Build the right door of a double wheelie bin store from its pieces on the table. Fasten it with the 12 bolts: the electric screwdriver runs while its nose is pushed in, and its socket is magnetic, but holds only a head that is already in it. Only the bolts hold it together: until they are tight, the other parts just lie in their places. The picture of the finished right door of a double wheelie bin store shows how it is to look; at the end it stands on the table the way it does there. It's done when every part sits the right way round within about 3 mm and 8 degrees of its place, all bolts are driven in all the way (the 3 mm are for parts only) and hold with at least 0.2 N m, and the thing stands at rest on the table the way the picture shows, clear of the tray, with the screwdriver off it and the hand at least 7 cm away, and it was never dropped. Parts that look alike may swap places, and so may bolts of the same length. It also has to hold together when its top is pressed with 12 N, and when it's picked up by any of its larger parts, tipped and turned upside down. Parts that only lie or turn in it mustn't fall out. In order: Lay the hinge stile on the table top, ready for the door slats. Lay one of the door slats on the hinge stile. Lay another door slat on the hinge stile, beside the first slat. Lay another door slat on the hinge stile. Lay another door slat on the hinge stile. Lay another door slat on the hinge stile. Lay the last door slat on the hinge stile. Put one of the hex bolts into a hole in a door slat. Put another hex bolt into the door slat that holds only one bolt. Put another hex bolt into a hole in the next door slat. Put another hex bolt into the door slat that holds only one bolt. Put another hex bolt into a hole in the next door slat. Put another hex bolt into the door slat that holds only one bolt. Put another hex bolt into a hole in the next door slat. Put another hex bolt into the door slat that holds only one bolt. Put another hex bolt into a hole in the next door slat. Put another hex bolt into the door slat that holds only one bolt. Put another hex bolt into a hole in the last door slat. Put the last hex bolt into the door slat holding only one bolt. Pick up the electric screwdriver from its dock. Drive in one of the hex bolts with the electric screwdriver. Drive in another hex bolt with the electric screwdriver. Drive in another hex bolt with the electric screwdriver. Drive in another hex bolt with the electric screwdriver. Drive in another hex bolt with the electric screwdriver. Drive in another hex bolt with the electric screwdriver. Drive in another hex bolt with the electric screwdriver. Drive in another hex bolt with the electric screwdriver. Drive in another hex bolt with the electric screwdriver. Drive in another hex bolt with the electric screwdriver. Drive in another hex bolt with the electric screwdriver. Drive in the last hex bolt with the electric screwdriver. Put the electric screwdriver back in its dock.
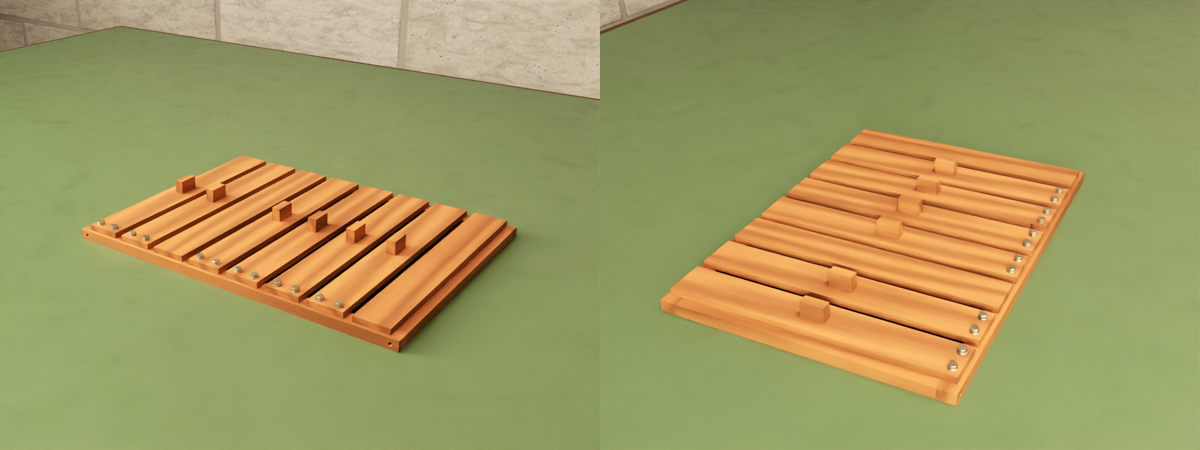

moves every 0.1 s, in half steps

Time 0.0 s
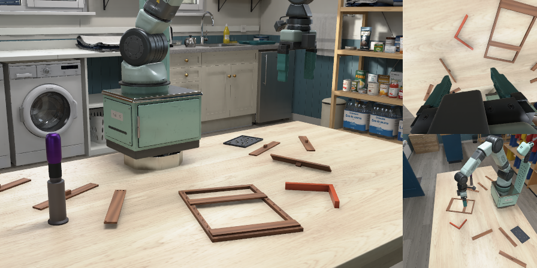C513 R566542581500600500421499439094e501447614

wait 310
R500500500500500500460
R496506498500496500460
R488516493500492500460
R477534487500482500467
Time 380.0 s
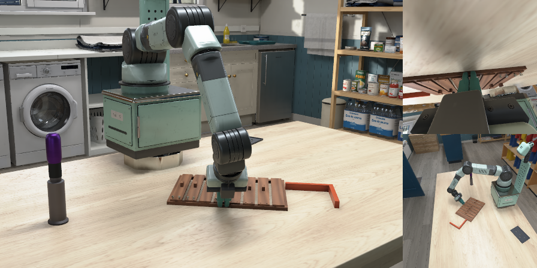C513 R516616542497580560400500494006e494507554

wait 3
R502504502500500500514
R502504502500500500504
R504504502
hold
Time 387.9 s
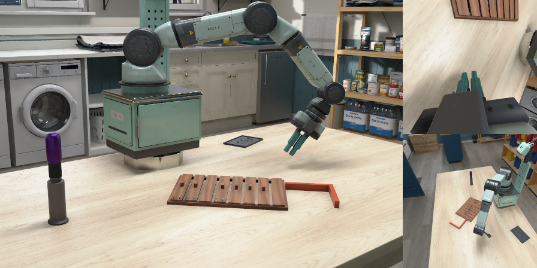C513 R572607629445582486417446512010e546502635

R507498595474494497500
R507498595474496495500
R501498594474496493500
R497496596474494491500
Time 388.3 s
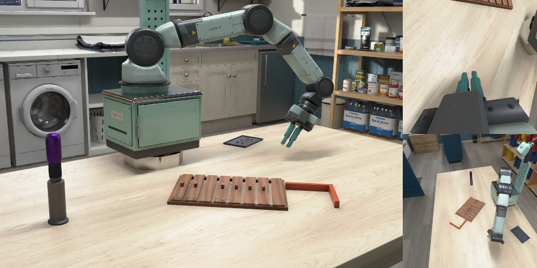C513 R573606650449580468414453519010e544504656

R491498596477494489500
R485498593477494487500
R475496593477494485500
R469496594479494485500
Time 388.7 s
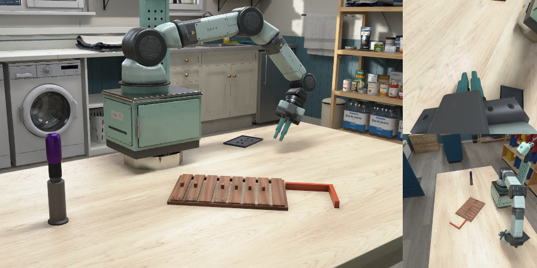C513 R570606671459577451409466522010e537506676

R467500592481494483500
R463504590481492481500
R459508588481492481500
R455512586483494479500
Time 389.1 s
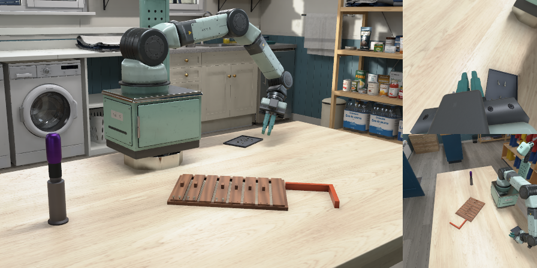C513 R561606691473574438404483521010e526508694

R455516580485494479500
R460518574487494481500
R469514554491496485500
R480510533494496492500
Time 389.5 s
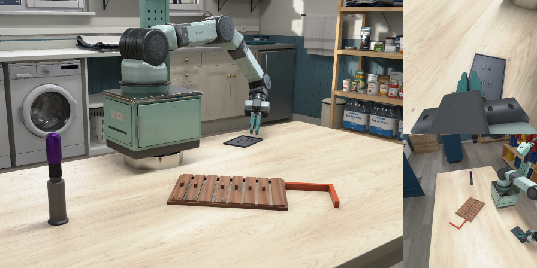C513 R553610706486571431402498518010e515514706

hold
hold
R500500500
hold
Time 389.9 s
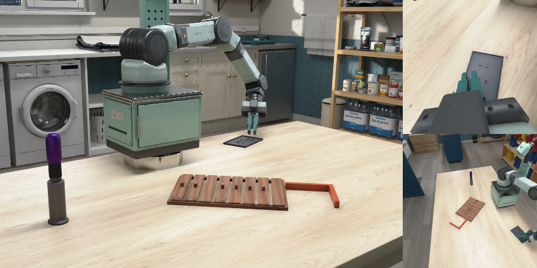C513 R552610708488570430401500517010e514515707

hold
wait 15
R502504500500502498500
R502512500500504498500
R502520498500506500500
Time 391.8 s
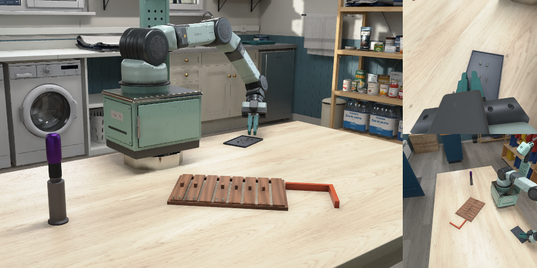C513 R552611708487570430402500519010e514516707

R502524498502506500500
R502522500502504500500
R500516500
R500510500
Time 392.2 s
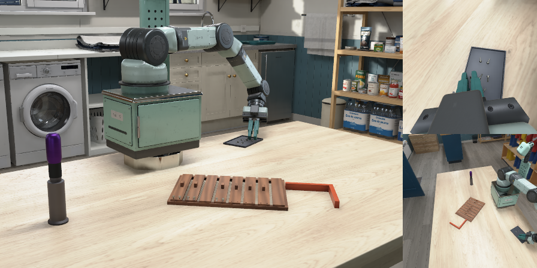C513 R552616708485571431402500522010e515521706

R500508500
R500506502
hold
hold
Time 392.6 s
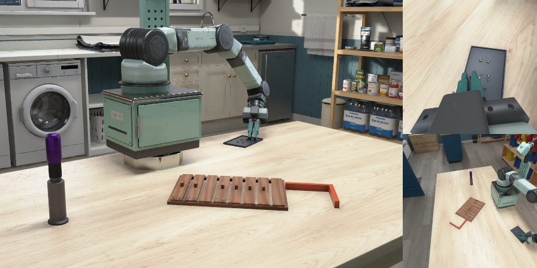C513 R552617708485571431402500522010e515522706

R500504500500500500490
hold
hold
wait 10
R500502500
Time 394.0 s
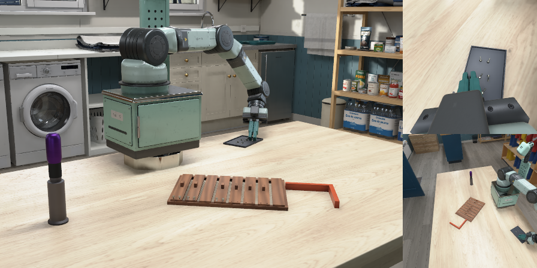C513 R552617708484570431402500522006e516522706

R500498500
R502490496502500500500
R509476486504500502500
R518468471506502508500e526460473
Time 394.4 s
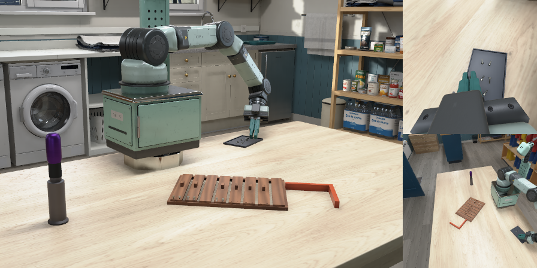C513 R554613706484572432402498522006e516519706

R531468452509506513500
R542474434513508517500
R544480424517508519500
R541486420519508519500
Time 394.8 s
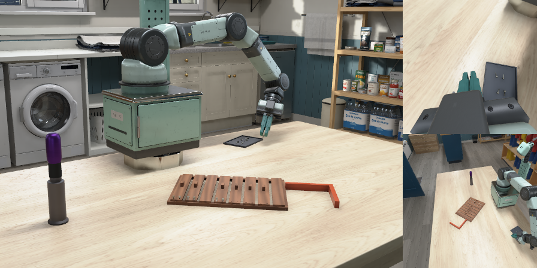C513 R562608691470575441405483526006e526511694

R539490414519508517500
R537496410519508515500
R535498406521508513500
R529500407523506511500
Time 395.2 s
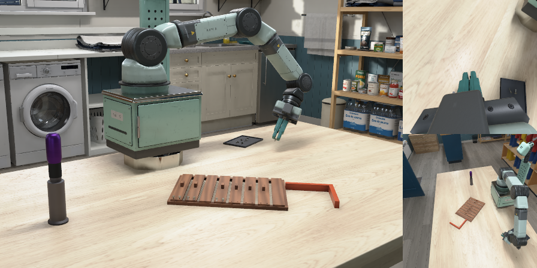C513 R570607671458579456409468528006e537507677

R523502413523506511500
R519502413524506509500
R511500408524506507500
R507498408524506505500
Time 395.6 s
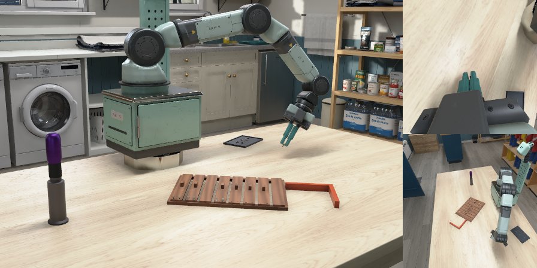C513 R574607652451583472413457525006e543503659

R503500404524506505500
R503500406524506503500
R503498402526506501500e506494396
R501498404526506499500
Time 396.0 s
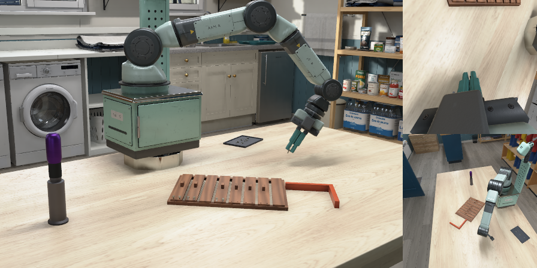C513 R574607630448585491415451520006e545501638

R495498402526506499500
R489500403524506497500
R483504409522506495500
R475504412522504493500
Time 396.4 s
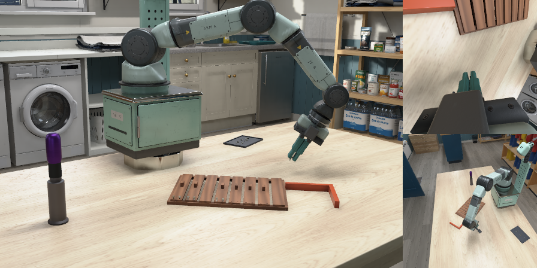C513 R572608610450586509415450514006e543500617

R471502412523504491500
R469502412523506489500
R467502412523506489500
R461502410521506487500
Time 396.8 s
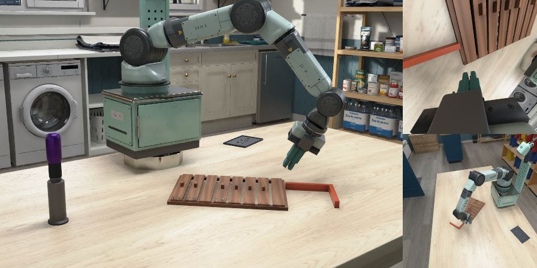C513 R564608590458587526411455509006e536499597

R457504413519504485500
R454504419519504485500
R451500417519506483500e435500414
R448496419517506481500
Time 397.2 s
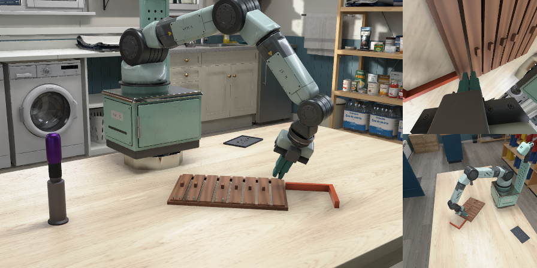C513 R554608572470587540407465507006e524499578

R444496423515506481500
R438500424513506479500
R436502428513504479500
R436502432511504479500
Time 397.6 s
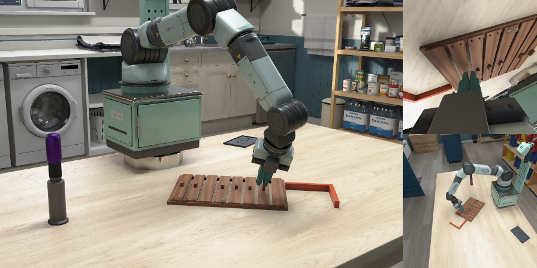C513 R541608555486585550402479507006e508499564

R432504432509506476500
R431504436507506476500
R433506446505506478500
R440510459505504482500
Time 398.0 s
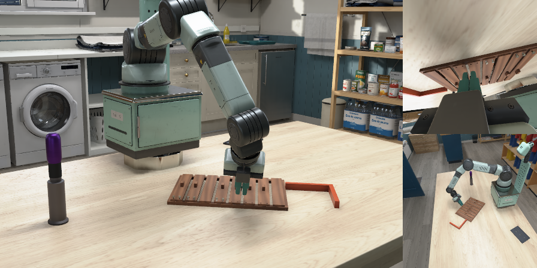C513 R526609543503584555401496511006e490500554

R457518476503502488500
R479520489500502494500
R492516496
R498510498
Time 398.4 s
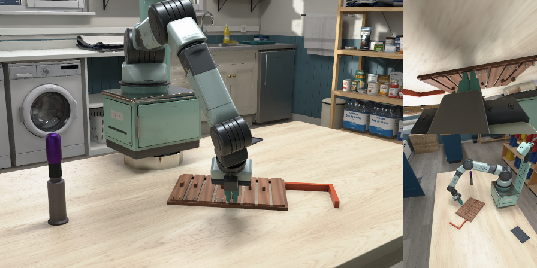C513 R522613540507583555401500512006e484504551

hold
hold
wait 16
R500502502
R500506504
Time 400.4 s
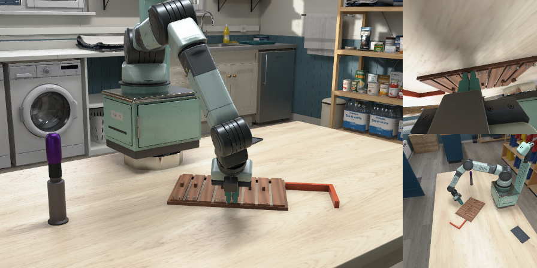C513 R522613540507583555401500512006e484504551

R500508502
R498508500
R498506500
R500504500
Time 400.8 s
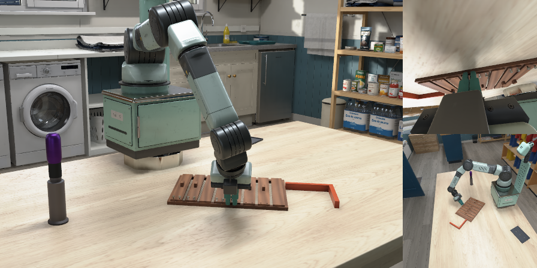C513 R521615541507583555401500512006e484505550

R500504500
hold
R500506502
R500508502
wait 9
R502506504
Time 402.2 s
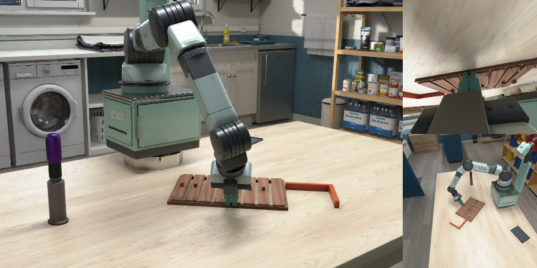C513 R521615541507583556401500512006e484505550

R502502504
hold
hold
hold
R500504500
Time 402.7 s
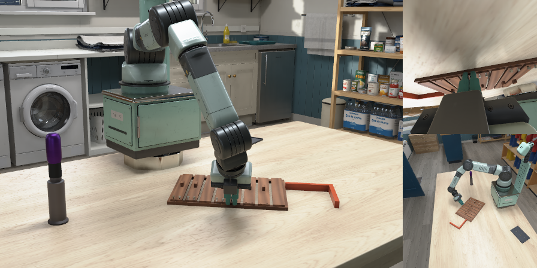C513 R521615541506583555401500512006e484505550

hold
R502506500
hold
R502508502
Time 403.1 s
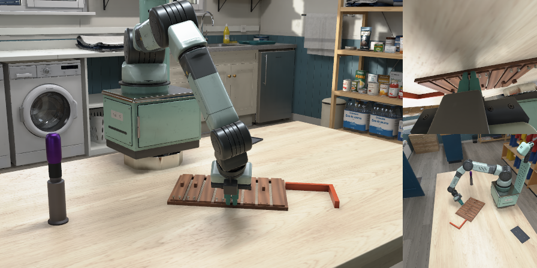C513 R521615541506583556401500512006e484505550

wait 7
R500506500
R500502500
R498500500
hold
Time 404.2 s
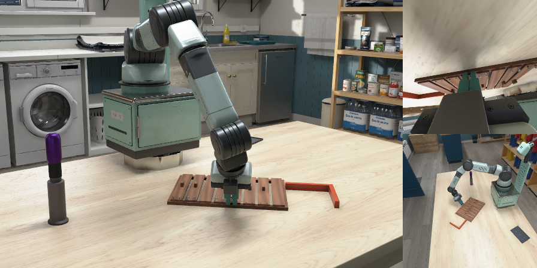C513 R521615541507583555401500512006e484505550

R500502500
hold
hold
R502502500
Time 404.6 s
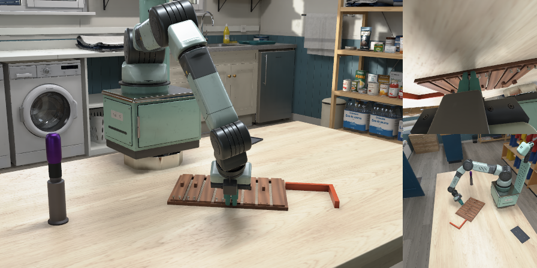C513 R521615541506583555401500512006e484505550

R502504500
hold
R500502500
hold
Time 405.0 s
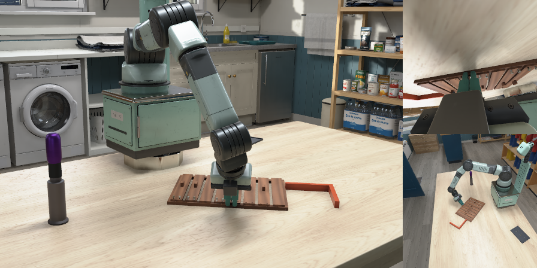C513 R521616541506583555401500512006e484506550

hold
hold
hold
hold
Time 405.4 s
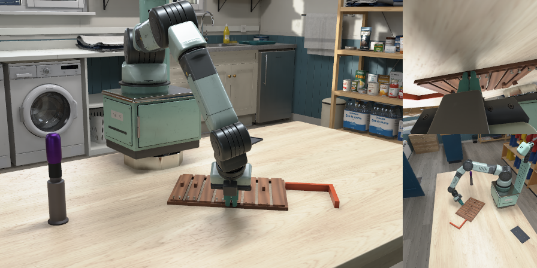C513 R521616541507583555401500512006e484506550

R500500500500500500515
R500500500500500500504
hold
hold
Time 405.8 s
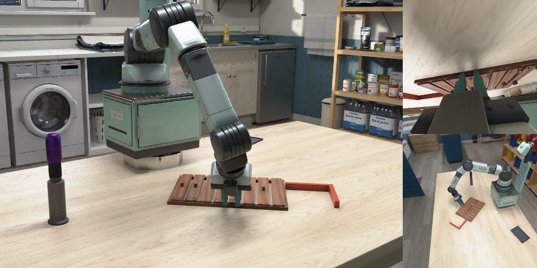C513 R521616541507583555401500512012e484506550

hold
hold
hold
hold
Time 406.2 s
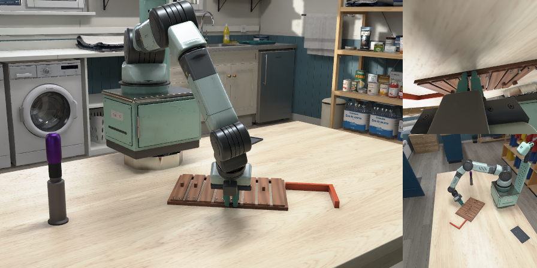C513 R521616541507583555401500512010e484506550

hold
hold
hold
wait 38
R500498500
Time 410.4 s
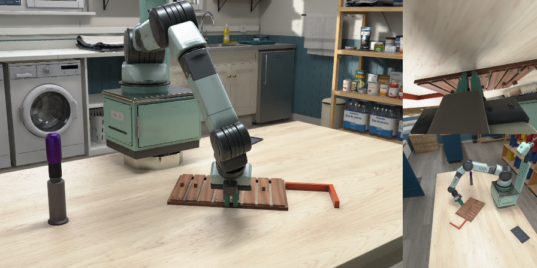C513 R521616541507583555401500512010e484506550

R500494500
R502488500
R504478498500496498500e494490500
R514472501500488496500
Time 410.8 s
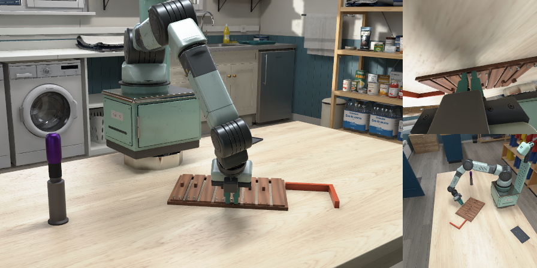C513 R522613541506583555401500511010e483504550

R533472510500474494500
R555474523503460490500
R566482532503448486500
R572490538503442484500
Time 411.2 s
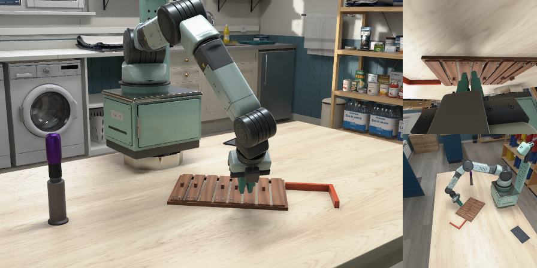C513 R532608545497582557402508483010e491504553

R578494544505438484500
R575496548505438484500
R573500552507440482500
R573500554509440482500
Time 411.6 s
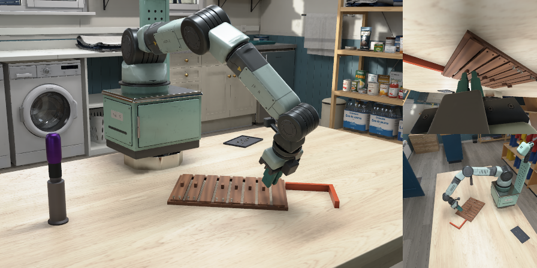C513 R548607555481581555421521442010e506510559

R571502558509440482500
R567502562511440483500
R558500565513442483500
R554500569513444485500
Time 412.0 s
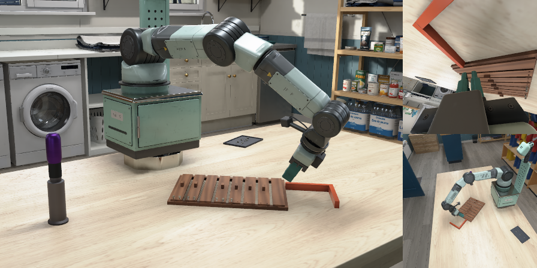C513 R563607569467580550458535416010e519517569

R556500575513442485500
R556500579515442483500
R550498577517442485500
R544498579519442485500
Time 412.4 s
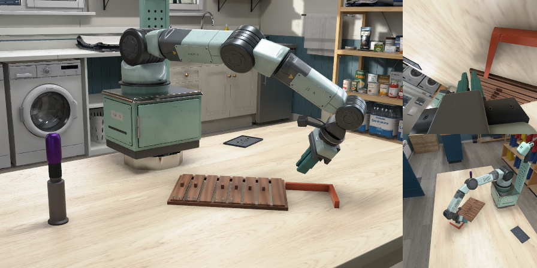C513 R575606586456579542503548412010e531523582

R537500584519444487500
R535502590521442487500
R533502594521442487500
R530498600523442487500
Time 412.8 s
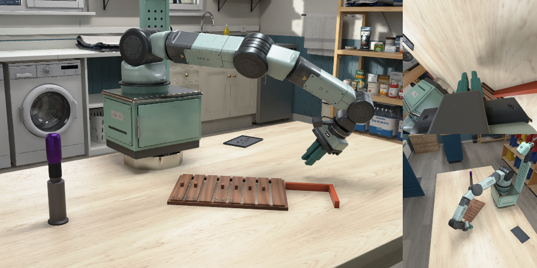C513 R582607605447578533543558431010e540528596

R520496599523444489500
R513498595523444489500
R509498595525444489500
R507500595525444491500
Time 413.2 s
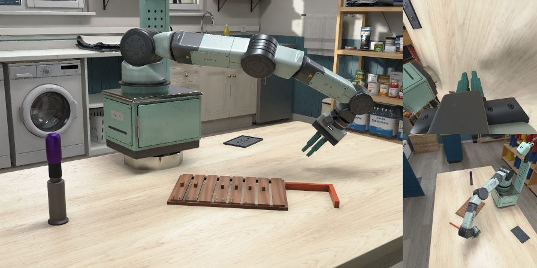C513 R586606626441578522571563468010e545529611

R507500597524444493500
R501500596526444493500
R491502594526444495500e509510557
R485504595526444495500
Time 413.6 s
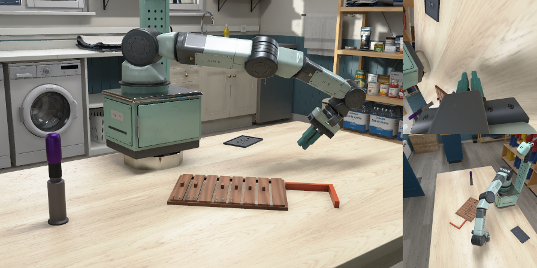C513 R586606647437577511578561513010e548532625

R481504597528444498500
R477502597528444498500
R473500597528444500500
R469498594528444500500
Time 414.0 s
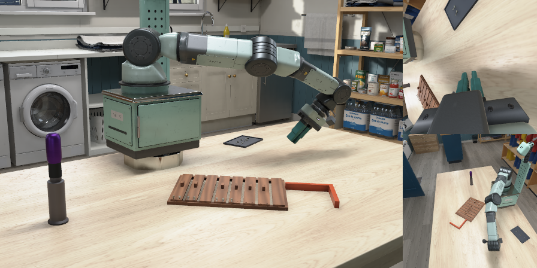C513 R581607668436577500563553556010e548532639

R463500592528444502500
R461502586528446504500
R459502584528446504500
R453500582530444504500
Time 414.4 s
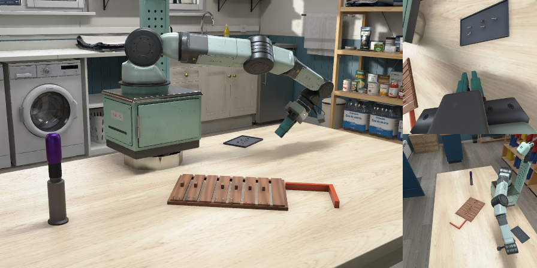C513 R572607688437577489531538587010e547532651

R448500575528444506500
R444502571528446508500e492502538
R438506573528444510500
R436510567526446509500
